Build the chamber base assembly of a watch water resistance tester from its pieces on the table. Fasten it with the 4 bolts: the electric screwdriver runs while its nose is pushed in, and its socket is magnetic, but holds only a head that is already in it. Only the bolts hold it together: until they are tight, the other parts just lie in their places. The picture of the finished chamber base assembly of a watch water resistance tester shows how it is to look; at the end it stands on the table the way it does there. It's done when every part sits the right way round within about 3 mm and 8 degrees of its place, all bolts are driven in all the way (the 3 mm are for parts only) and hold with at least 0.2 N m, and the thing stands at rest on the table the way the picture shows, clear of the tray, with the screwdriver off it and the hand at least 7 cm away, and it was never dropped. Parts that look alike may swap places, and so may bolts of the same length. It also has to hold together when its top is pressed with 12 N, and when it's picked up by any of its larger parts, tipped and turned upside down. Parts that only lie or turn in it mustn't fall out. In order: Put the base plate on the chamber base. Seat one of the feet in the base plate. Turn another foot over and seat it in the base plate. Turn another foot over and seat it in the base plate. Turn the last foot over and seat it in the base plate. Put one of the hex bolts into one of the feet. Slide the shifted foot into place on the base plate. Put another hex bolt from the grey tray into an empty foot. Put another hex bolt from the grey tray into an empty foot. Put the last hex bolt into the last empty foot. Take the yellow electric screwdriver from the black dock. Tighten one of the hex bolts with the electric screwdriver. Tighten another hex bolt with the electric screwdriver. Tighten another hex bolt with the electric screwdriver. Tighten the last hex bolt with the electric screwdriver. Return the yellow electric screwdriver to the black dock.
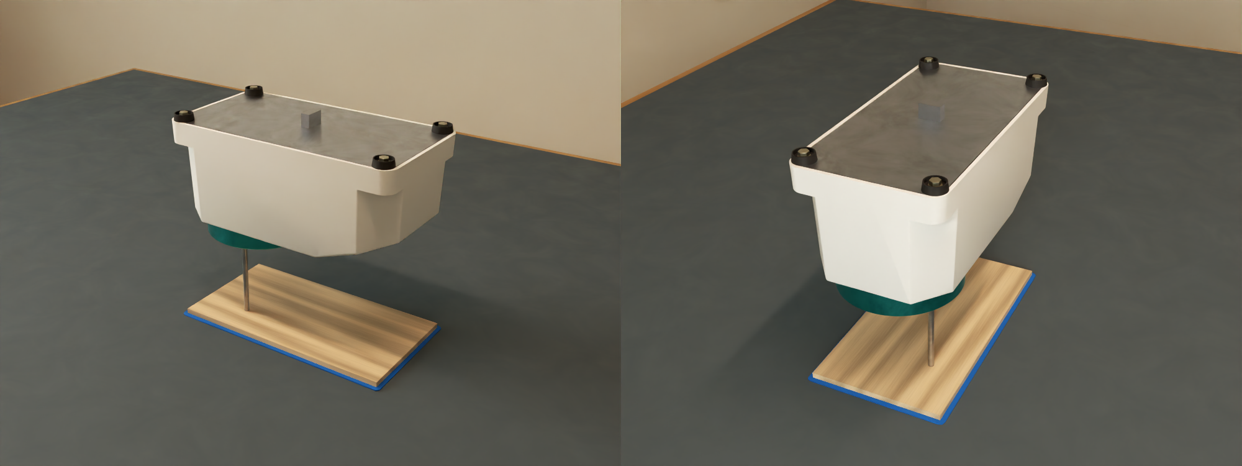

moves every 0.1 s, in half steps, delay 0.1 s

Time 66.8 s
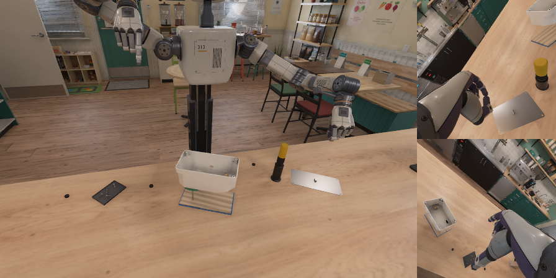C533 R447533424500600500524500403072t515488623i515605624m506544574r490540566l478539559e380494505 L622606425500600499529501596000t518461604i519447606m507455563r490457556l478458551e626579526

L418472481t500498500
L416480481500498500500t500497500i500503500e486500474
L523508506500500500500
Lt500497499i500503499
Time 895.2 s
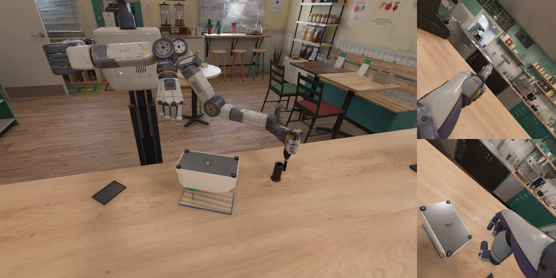C533 R477579404500600500524500403017t517524607i517570608m507543574r490540566l478539559e386536426 L580611418449503414414507551000t568406580i522453578m505456577r489457576l471454577e512612511

L498476500
L500470500
L500468500
L500468500
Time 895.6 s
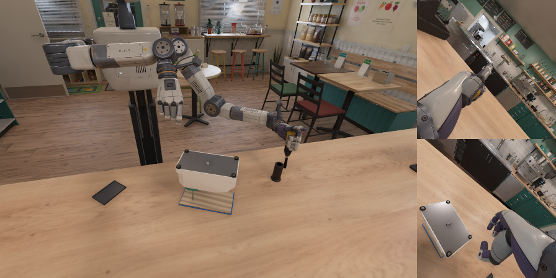C533 R476579404500600500524499403017t517524607i517570608m507543574r490540566l478539559e386536426 L580607418449503414414506551000t568406580i522453578m505456577r489457576l471454577e512612511

L496472501
L492476501501498504500
L488484502501500508500
L484488502503500508500
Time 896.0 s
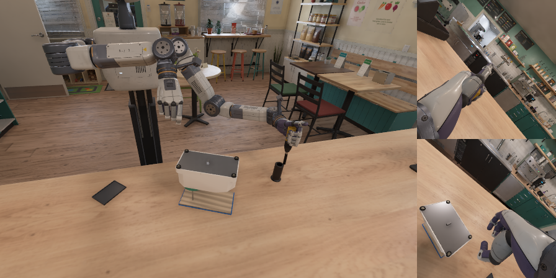C533 R476579404500600500524499403017t517524607i517570608m507543574r490540566l478539559e386536426 L579602418450502414414504550000t568406580i522453578m505456577r489458576l471454577e512612513

L484492502503500506500
L484496502501500506500
hold
L496500501
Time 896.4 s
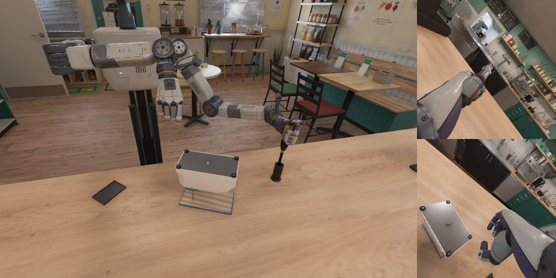C533 R476579404500600500524499403017t517524607i517570608m507543574r490540566l478539559e386536426 L576601419449500414414499551000t568406580i522453578m505456577r489458576l471454577e510614515

hold
L498500500502500500500
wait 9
L500498500
L502498500
L504500499
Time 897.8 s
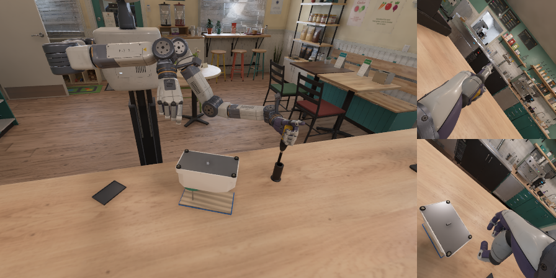C533 R476579404500600499524499403017t517524607i517570608m507543574r490540566l478539559e386536426 L576601419450500414414499550000t568406580i522453578m505456577r489458576l471454577e510614515

L504504497
L504506497
L504508499
L502508500
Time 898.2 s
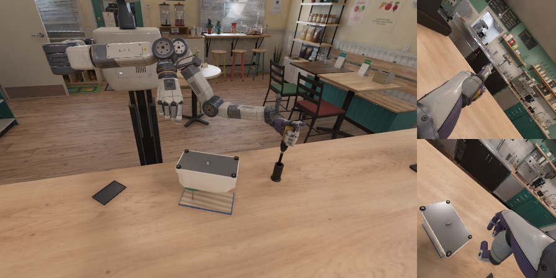C533 R476579404500600499524499403017t517524607i517570608m507543574r490540566l478539559e386536426 L577602418449500414414499551000t568406580i522453578m505456577r489458576l471454577e510614514

L500510500
L498512500
L498512500
L498510500
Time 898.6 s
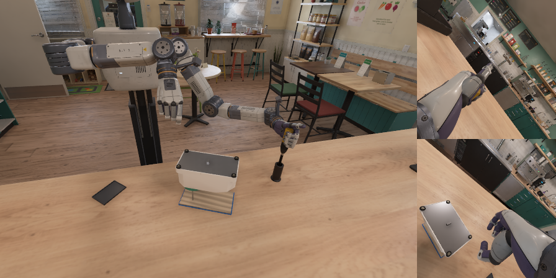C533 R476579404500600499524499403017t517524607i517570608m507543574r490540566l478539559e386536426 L577605418450500414414499550000t568406580i522453578m505456577r489458576l471454577e510614514

L500510500
L500510500
L500510500
L500510500
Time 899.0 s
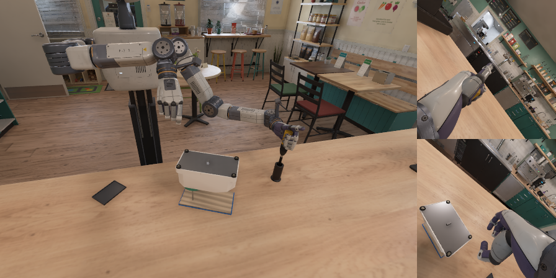C533 R476579404500600499524499403017t517524607i517570608m507543574r490540566l478539559e386536426 L577607418450500414414499550000t568406580i522453578m505456577r489458576l471454577e510614514

L500510500
L500510500
L498510500
L498510500
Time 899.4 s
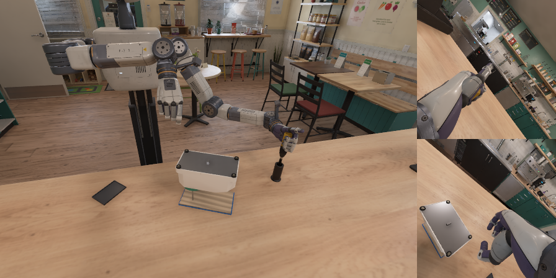C533 R476579404500600499524499403017t517524607i517570608m507543574r490540566l478539559e386536426 L577609418449500414414499551000t568406580i522453578m505456577r489458576l471454577e509614513

L500512502
L500510502
L500510500
L500510500
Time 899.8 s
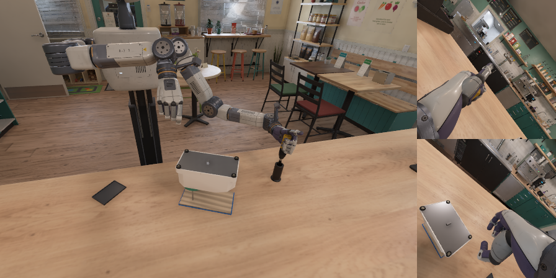C533 R476579404500600499524499403017t517524607i517570608m507543574r490540566l478539559e386536426 L577612418449500414414499551000t568406580i522453578m505456577r489458576l471454577e509614513

L500510500
L500510500
L498510500
L498510500
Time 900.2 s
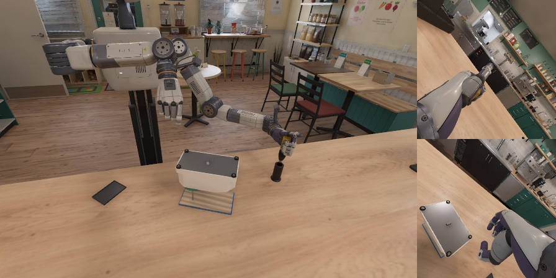C533 R476579404500600499524499403017t517524607i517570608m507543574r490540566l478539559e386536426 L577614418449500414414499551000t568406580i522453578m505456577r489458576l471454577e509614512

L498510500
L500510500
L500510500
L500510500
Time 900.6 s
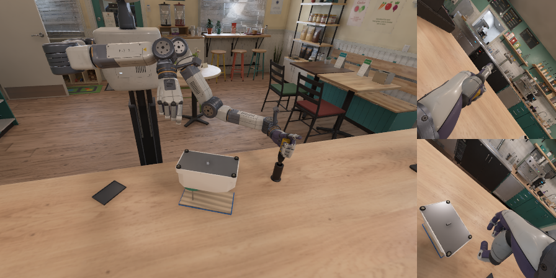C533 R476579404500600499524499403017t517524607i517570608m507543574r490540566l478539559e386536426 L577617418450500414414499550000t568406580i522453578m505456577r489458576l471454577e508614512

L498510500
L498512500
L500512500
L500510502
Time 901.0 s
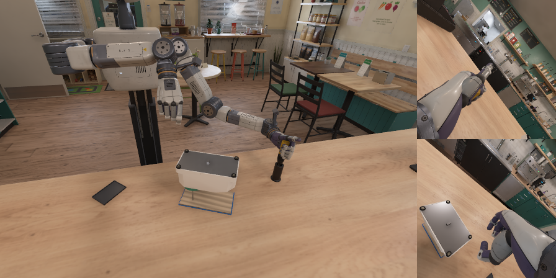C533 R476579404500600499524499403017t517524607i517570608m507543574r490540566l478539559e386536426 L577619418450500414414499550000t568406580i522453578m505456577r489458576l471454577e508614511

L500510502
L500512500
L500510500
L500510500
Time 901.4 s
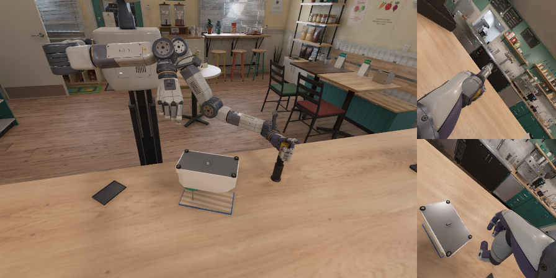C533 R476579404500600499524499403017t517524607i517570608m507543574r490540566l478539559e386536426 L577622418449500414414499551000t568406580i522453578m505456577r489458576l471454577e509614510

L500510500
L500510500
L498508498
L500498500
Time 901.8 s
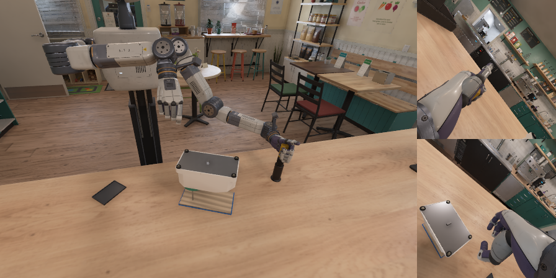C533 R476579404500600499524499403017t517524607i517570608m507543574r490540566l478539559e386536426 L577624419449500414414500551000t568406580i522453578m505456577r489458576l471454577e509613510

L500498500
hold
hold
hold
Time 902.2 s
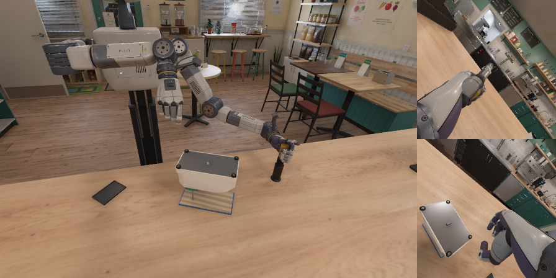C533 R476579404500600500524500403017t517524607i517570608m507543574r490540566l478539559e386536426 L577624419449500414414499551000t568406580i522453578m505456577r489458576l471454577e509614510

hold
hold
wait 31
L498500498m500500497
Li500498505m500497506r500497506l500498503
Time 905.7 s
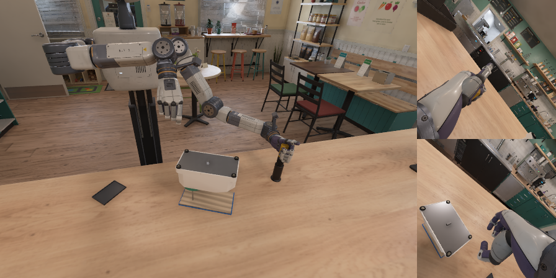C533 R476579404500600499524499403017t517524607i517570608m507543574r490540566l478539559e386536426 L577623419449500414414499551000t568406580i522453578m505456577r489458576l471454577e509613510

Li501482521m500478527r499479523l498488508
Li502470525m500464532r499471527l497479513
Li501472518m500466523r499476517
Lt498499500m500481507r499483506
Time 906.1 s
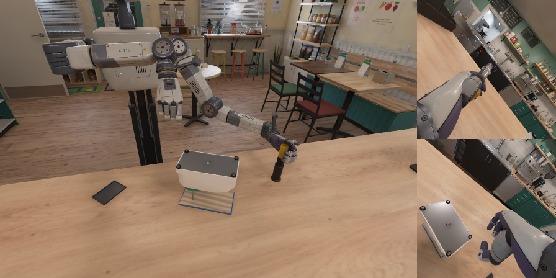C533 R476579404500600499524499403017t517524607i517570608m507543574r490540566l478539559e386536426 L577623418449501414414500551000t566405580i523426603m505424610r488431603l469435590e509613510

Li500493502m500492501r499490503l499496501
Lt498500500
Lt500501500i500499500
Lt499500500
hold
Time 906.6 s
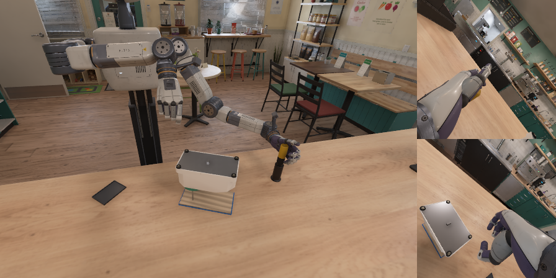C533 R476579404500600499524499403017t517524607i517570608m507543574r490540566l478539559e386536426 L577623418449501414414499551000t565405580i523420605m505416611r487422606l468431591e509614510

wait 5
L502500502
L507502503
L511500506
L514500510
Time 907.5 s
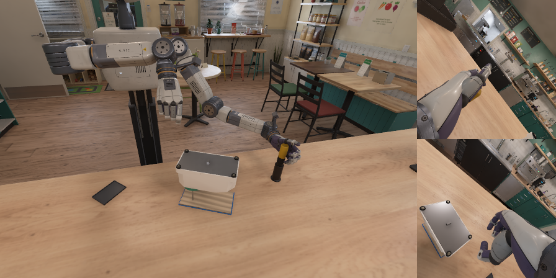C533 R476579404500600499524499403017t517524607i517570608m507543574r490540566l478539559e386536426 L578623419449501414414499551000t564405580i523420605m505416611r487422606l468431591e510613510

L519500515
L525498520498500500500
L528496526
L529494530
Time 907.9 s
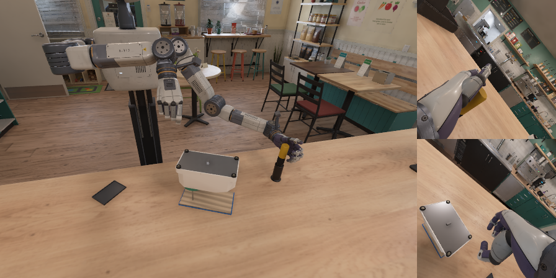C533 R476579404500600499524499403017t517524607i517570608m507543574r490540566l478539559e386536426 L583623423449500414414499551000t564404580i523420605m505416611r487422606l468431591e513611511

L532486535
L533480539
L535466541
L535458539
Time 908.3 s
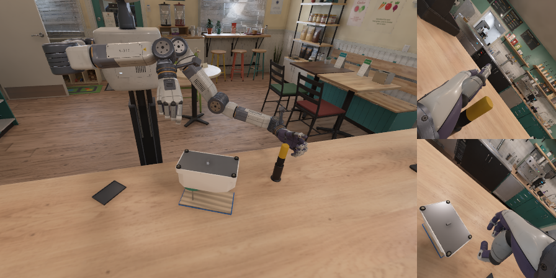C533 R476579404500600499524499403017t517524607i517570608m507543574r490540566l478539559e386536426 L589620430449500414414499551000t564404580i523420605m505416611r487422606l468431591e517608514

L530454534
L525458528
L517466520
L512474512
